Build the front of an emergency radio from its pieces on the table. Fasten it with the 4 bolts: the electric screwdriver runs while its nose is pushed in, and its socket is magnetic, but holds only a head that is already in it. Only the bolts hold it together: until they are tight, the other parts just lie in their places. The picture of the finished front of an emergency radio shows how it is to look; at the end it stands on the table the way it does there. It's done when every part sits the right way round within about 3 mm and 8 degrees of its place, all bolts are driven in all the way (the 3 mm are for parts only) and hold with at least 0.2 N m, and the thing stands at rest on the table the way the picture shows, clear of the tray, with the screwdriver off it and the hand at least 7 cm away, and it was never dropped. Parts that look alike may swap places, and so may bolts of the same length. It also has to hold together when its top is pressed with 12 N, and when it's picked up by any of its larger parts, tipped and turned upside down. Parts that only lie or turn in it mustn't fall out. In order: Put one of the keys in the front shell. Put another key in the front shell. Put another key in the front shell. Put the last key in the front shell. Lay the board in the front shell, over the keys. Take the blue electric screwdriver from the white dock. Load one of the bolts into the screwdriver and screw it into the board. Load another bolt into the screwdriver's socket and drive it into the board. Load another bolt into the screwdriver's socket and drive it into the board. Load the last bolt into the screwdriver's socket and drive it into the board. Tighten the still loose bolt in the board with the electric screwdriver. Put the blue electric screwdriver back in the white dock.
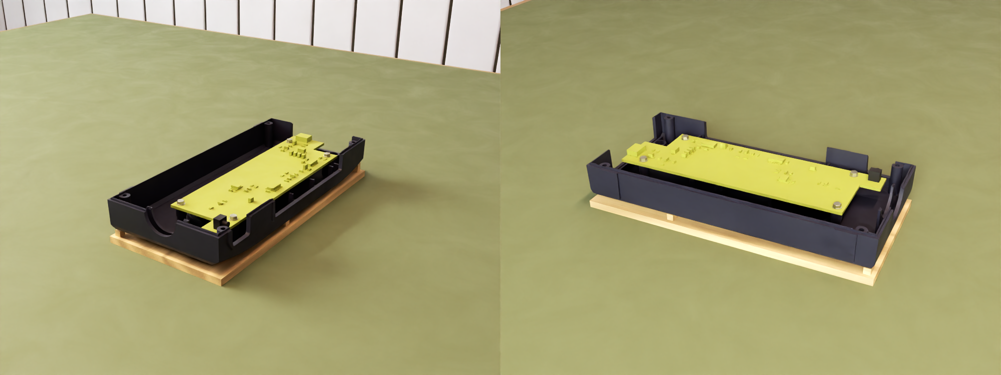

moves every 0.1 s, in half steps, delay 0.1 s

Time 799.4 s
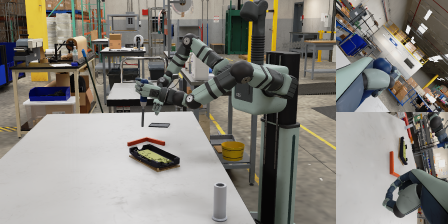C513 R481628783465593490509493401000t515532590i516542592m505538553r491536547e531529812 L465565669428473564564509576000t530446586i516471564m504473562r493476558e572552638

R492472415498490528500 L480480536504498503500r498486486
R494472414498490528500 L480480536505498502500
R495476416497488526500 L481480538505498502500
R495478416495488527500 L479484539504498503500
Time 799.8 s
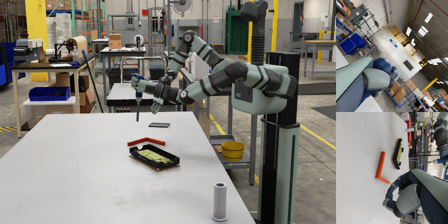C513 R478623765447584486518495402000t515532590i516542592m505538553r491536547e531525805 L460562677428469562563508577000t530446586i516471564m504473562r493476558e568553644

R495478416493490528500 L479486539504498503500t498491493
R493478417493490528500 L477486540505498502500
R492478415495488527500 L479486539505498502500r498486487
R494478414495488527500 L484494535505498502500
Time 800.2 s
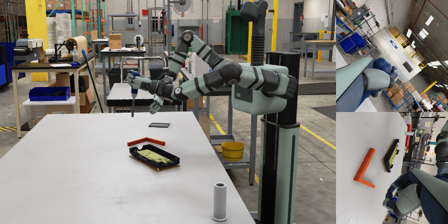C513 R475618747433571479527496404000t515532590i516542592m505538553r491536547e528525799 L454559685428466560562506578000t530445586i516471564m504473562r493476557e564555650

R495480416493490526500 L488500526504498503500
R492480415491488527500 L489502523504498503500i502493478
R489480414491488527500 L491502522
R488482417491488527500 L494506516t498492495
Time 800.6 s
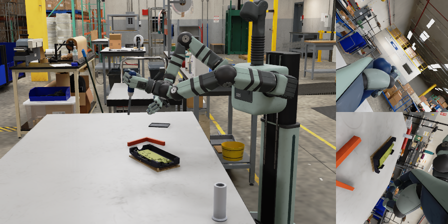C513 R473614728423556469535498407000t515532590i516542592m505538553r491536547e523528791 L450559691428462558561505579000t530445585i516471564m504473562r492476558e560558657

R490484420491488527500 L499510507
R492488424490490525500 L500512504i501493478
R494492427491490522500 L500512504501500502500r499486487
R495494440492492520500 L502510504
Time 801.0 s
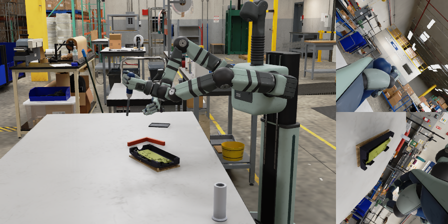C513 R469610710417538459544499410000t515532590i516542592m505538553r491536547e518534782 L449561694428462558561505579000t530445585i517471564m504473562r492476558e558561660

R497494453492492515500 L504506500
R499496465495494512500 L506504499
R500496478497496508500
R501496488 L504500498
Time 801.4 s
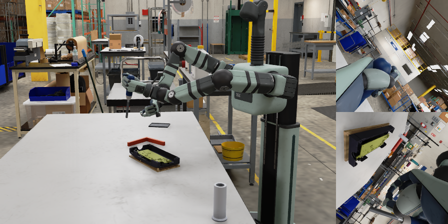C513 R468609699416526453549500413000t515532590i516542592m505538553r491536547e514539776 L449564694428461558561505579000t530445585i517471564m504473562r493476558e558563661

R502496495
R504498498
hold
hold
hold
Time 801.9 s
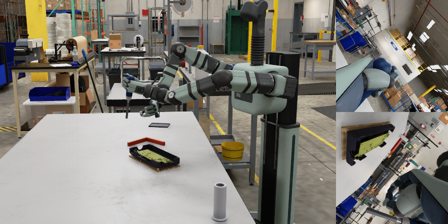C513 R467609697416525452549500413000t515532590i516542592m505538553r491536547e514540775 L448564694428461558561505579000t530445585i516471564m505473562r493476558e558563661

hold
hold
hold
hold
hold
hold
Lm501490484
hold
hold
hold
hold
Li500493478
hold
hold
Li501493478
hold
hold
Lm500490485
hold
hold
hold
hold
Lm500490484r498486486
hold
hold
hold
hold
hold
hold
hold
hold
hold
hold
hold
Lr499486487
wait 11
Li502493478
hold
hold
Li501493478
hold
Lr498486487
hold
hold
R504500500
R504506500
R502512499
R502520499
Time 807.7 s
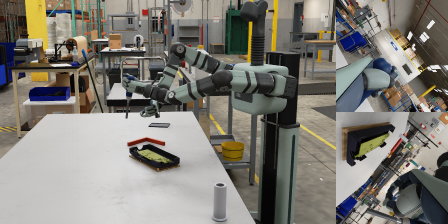C513 R468609698416525452549500413000t515532590i516542592m505538553r491536547e514540775 L448564694428461558561505579000t530445585i517471564m505473562r493476558e558563661

R502528499
R497528499500496500500
R488524499501492502500
R478516500501488502500 Lm500491483
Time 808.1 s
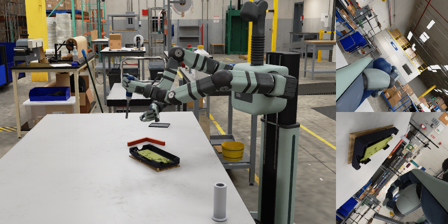C513 R467615697416525451550500414000t515532590i516542592m505538553r491536547e512545773 L448564694428461558561505579000t530445585i517471564m505473562r493476558e558563661

R470510499500484500500
R466502499498480501500
R462500499498478501500t502510495
R461496497500480500500
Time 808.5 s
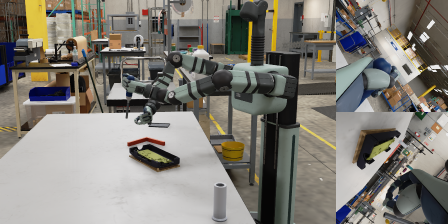C513 R460618697422524442560500420000t515532590i516542592m505538553r491536547e509552773 L448564694428461558561505579000t530445585i517471564m504473562r493476558e558563661

R463494498500482500500
R472494498500484500500
R482494500500488500500
R491494500
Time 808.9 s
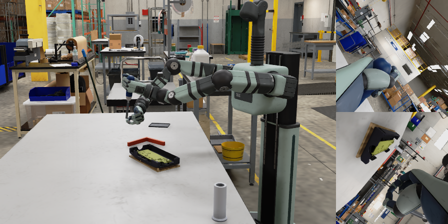C513 R452617696431524431571500429000t515532590i516542592m505538553r491536547e507561774 L448564694428461558561505579000t530445585i517471564m504473562r493476558e558563661

R500492500
Lm501490484
hold
Li500493478
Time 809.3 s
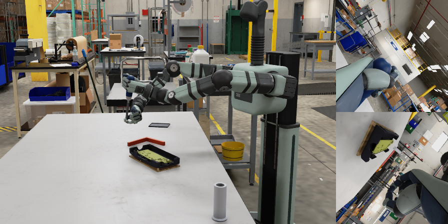C513 R451617696433524430572500431000t515532590i516542592m505538553r491536547e507563774 L448564694428461558561505579000t530445585i517471564m505473562r493476558e558563661

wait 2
Li501493478
Lr499486486
Rt502510494
hold
Lm500490484
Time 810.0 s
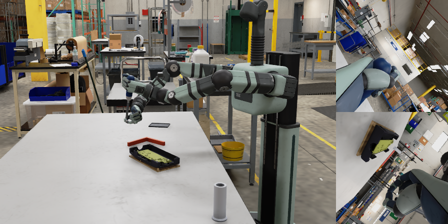C513 R451617696433524430572500431000t515532590i516542592m505538553r491536547e507563774 L448564694428461558561505579000t530445585i516471564m505473562r493476557e558563661

hold
hold
hold
hold
Lr498486487
hold
hold
hold
hold
hold
hold
hold
hold
hold
hold
hold
Lr499486487
hold
hold
hold
hold
Lm500490484
hold
hold
hold
hold
Li502493478
Lr498486487
hold
Li501493478
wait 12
R504496500
R503492501
R502490499
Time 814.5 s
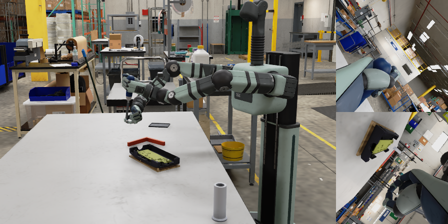C513 R451616696433524430572500431000t515532590i516542592m505538553r491536547e507563774 L448564694428461558561505579000t530445585i517471564m505473562r493476558e558563661

R502490499
R502488499
R501486502
R501488502
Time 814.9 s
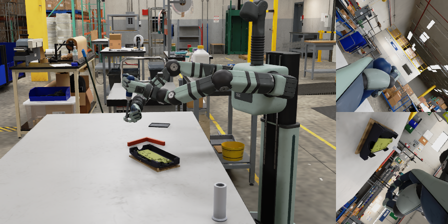C513 R450615696433524430572500431000t515532590i516542592m505538553r491536547e507562774 L448564694428461558561505579000t530445585i517471564m505473562r493476558e558563661

R503492501
hold
hold
hold
Li500493478
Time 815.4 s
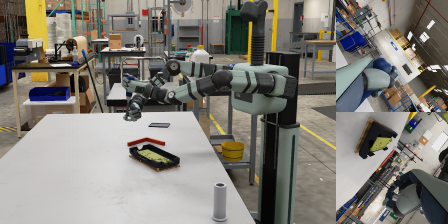C513 R450614697433524430572500431000t515532590i516542592m505538553r491536547e507561774 L448564694428461558561505579000t530445585i517471564m505473562r493476558e558563661

Lm500490485r499486487
hold
Li501493478
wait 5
R505498497
R507496496
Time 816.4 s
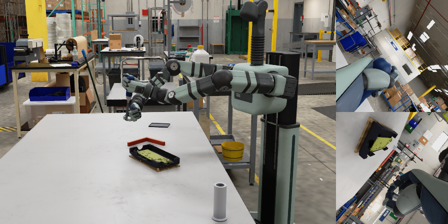C513 R450614697433524430572500431000t515532590i516542592m505538553r491536547e507561774 L448564694428461558561505579000t530445585i516471564m504473562r493476558e558563661

R506496495 Lm501490484
R507496496
R507496496
hold
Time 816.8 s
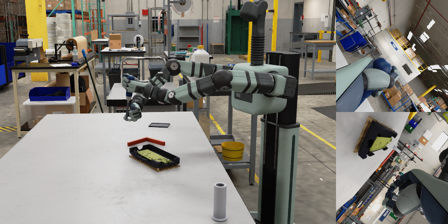C513 R451614696433524430572500431000t516531590i517541591m505538553r491536547e507561774 L448564694428461558561505579000t530445585i516471564m505473562r493476558e558563661

R505498497t500511494i502491494
hold
hold
Lm500490484r498486486
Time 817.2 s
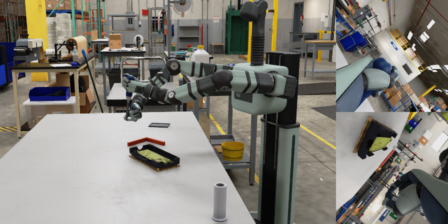C513 R451614695433524430572500431000t516531591i516541591m505538553r491536547e507561774 L448564694428461558561505579000t530445585i516471564m505473562r493476558e558563661

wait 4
R505496497
hold
hold
Rt500511493
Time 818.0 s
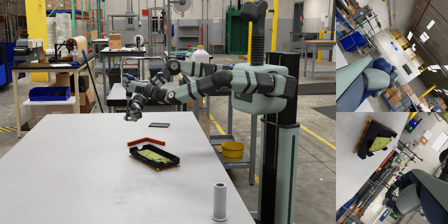C513 R451614695433524430572500431000t516531591i516541591m505538553r491536547e507561773 L448564694428461558561505579000t530445585i516471564m505473562r493476557e558563661

hold
Lr498486487
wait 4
R506498499503500501500 Li502493478
R505498497510500506500 Lr499486487
R504496498520500513500
R504496498526500516500 Li501493478
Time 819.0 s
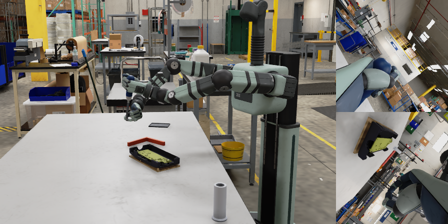C513 R451614695432525431572503431000t516531591i516541591m505538553r491536547e508559773 L448564694428462558561505579000t530445585i517471564m505473562r492476558e558563660

R504496500528500515500
R503496501531500509500e515460480
R503496501532500507500
R504496503521500512500
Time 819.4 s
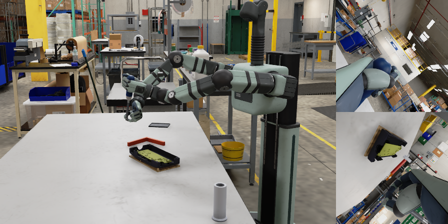C513 R451614695430532436571524434000t516531591i516541591m505538553r491536547e511549768 L449564694428462558561505579000t531445585i517471564m505473562r493476558e558563660

R503498501505498520500
R502498499488496517500
R502500499478496506500 Lm500491484
R503498501485500492500
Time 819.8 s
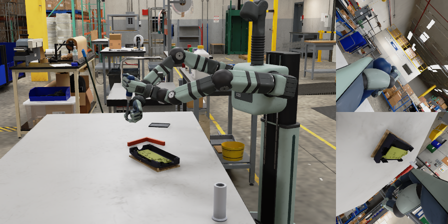C513 R451614695427528437569535436000t516531591i516541591m505538553r491536547e512547766 L449564694428461558561505579000t531445585i517471564m505473562r493476558e558563661

R504496500496502482500t499511493
R506494499502502486500
hold
hold
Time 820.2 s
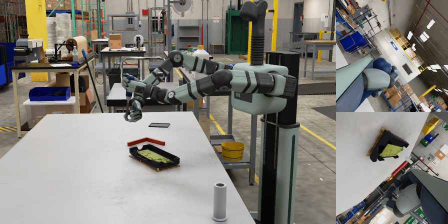C513 R451614696429530436571525434000t515531591i516541591m505538553r491536547e511549768 L448564694428461558561505579000t531445585i517471564m505473562r493476558e558563661

hold
hold
R504496500500498500500
R504496498501488497500
R504496498502478495500i502491494
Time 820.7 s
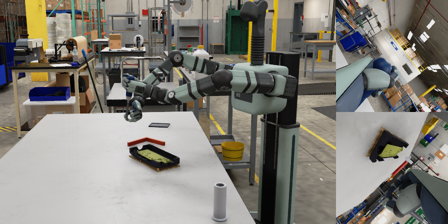C513 R451614696430530436571525434000t515532591i516541591m505538553r491536547e511549768 L448564694428461558561505579000t531445585i517471564m505473562r493476558e558563661

R502496499504472494500
R503496501503478496500
R504496500501502502500
R507496496496524506500 Lm500491483
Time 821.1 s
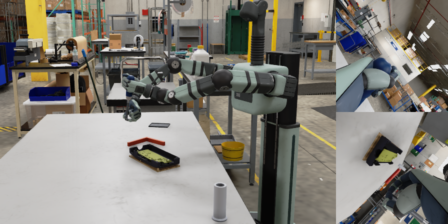C513 R451614695443534426582523448000t515532591i516541591m505538553r491536547e508559770 L448564694428462558561505579000t531445585i517471564m505473562r493476558e558563660

R509494496495534509500
R506496499495534509500
R503500501498522505500 Li500493478
R501500502
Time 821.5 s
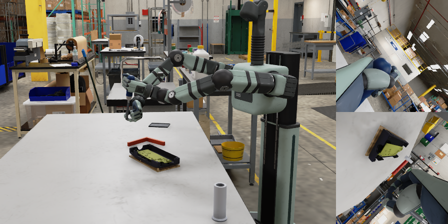C513 R451613695427529438568525431000t515532591i516541591m505538553r491536547e511548767 L449564694428462558561505579000t531445585i517471564m504473562r493476558e558563660

hold
Li501493478
hold
hold
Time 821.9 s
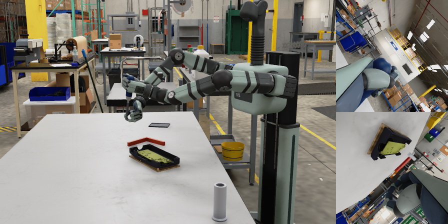C513 R451614696425528441565526429000t515532591i516541591m505538553r491536547e512547767 L448564694428461558561505579000t530445585i516471564m504473562r493476558e558563661

Lm500490484
R504496500
hold
Ri502492495
Rt501511492 Lr498486486
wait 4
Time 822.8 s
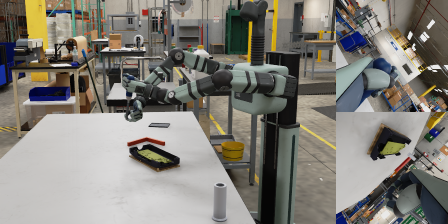C513 R451613696425528441566526429000t515531591i516541591m505538553r491536547e512546767 L448564694428461558561505579000t530445585i516471564m504473562r493476557e558563661

Lr498486487
R504496498499506503500
R503496496497514504500
R505496496498518505500 Lm501490484
R505498496498520505500
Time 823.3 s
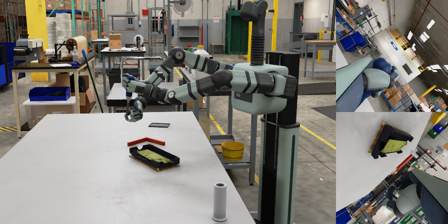C513 R450613695420527445560526425000t515531591i516541591m505538553r491536547e513545766 L448564694428461558561505579000t530445585i516471564m504473562r492476557e558563661

R505498497499514503500 Lr499486487
hold
R504498500500502500500
hold
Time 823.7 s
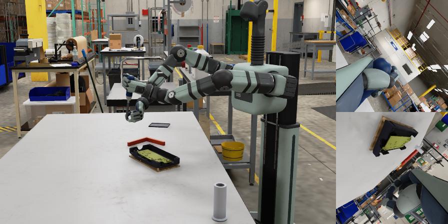C513 R451613695416525452554526420000t515531591i516541591m505538553r491536547e514543765 L449564694428462558561505579000t530445585i516471564m505473562r493476557e558563661

hold
Lm500490484
R504496498499506503500
R504496498498514505500
R504496498498520505500
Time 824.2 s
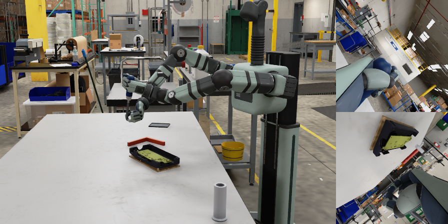C513 R451613695415524454552526419000t515531591i516541591m505538553r491536547e514542764 L448564694428462558561505579000t530445585i516471564m505473562r493476557e558563660

R504498498497520504500
R504498498497514504500
Li502493478
hold
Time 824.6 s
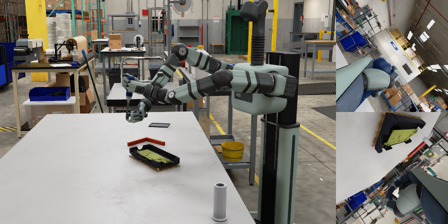C513 R450613695409521465540526412000t515531591i516541591m505538553r491536547e516540762 L449564694428461558561505579000t530445585i516471564m505473562r493476557e558563661

hold
Li501493478
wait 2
R502498499
hold
Ri502492496
hold
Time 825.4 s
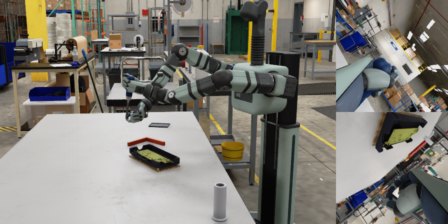C513 R450613696409520465539526412000t515531591i516541591m505538553r491536547e516541762 L448564694428461558561505579000t531445585i517471564m505473562r493476557e558563661

hold
L504496500502500499500
hold
hold
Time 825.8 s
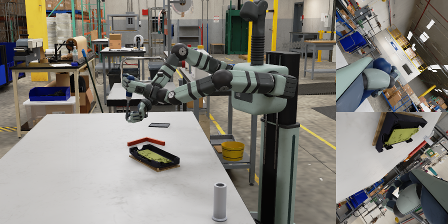C513 R450613696409520465539526412000t514531591i516541592m505538553r491536547e516541762 L448564694428461558561505579000t531445585i517471564m505473562r493476557e558563661

hold
hold
R503498501
Lm500490485
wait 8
R503498501
hold
R503500501 Li500493478
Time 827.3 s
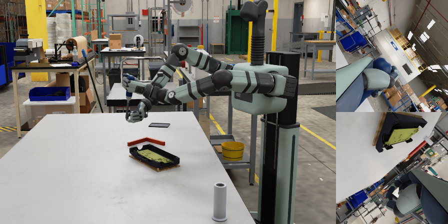C513 R450613696409520465539526412000t514531591i516541592m505538553r491536547e516541762 L448564694428461558561504579000t531445585i517471564m505473562r493476558e558563661

hold
hold
R503498501 Lt497491495i501493478
Lm500490484
hold
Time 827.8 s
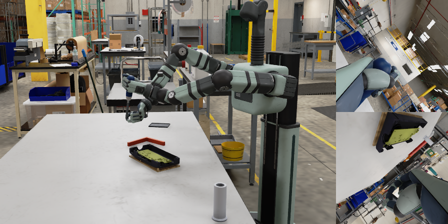C513 R450613696409520465539526412000t514531591i516541592m505538553r491536547e515541762 L448564694428461557561504579000t530445586i516471564m504473562r493476558e558563661

hold
Rt501510493i501495497
Rt501508495i501496498
Rt501506496i501497498
Rt501505497i500498499
Rt501504497m500500501 Lt498491494
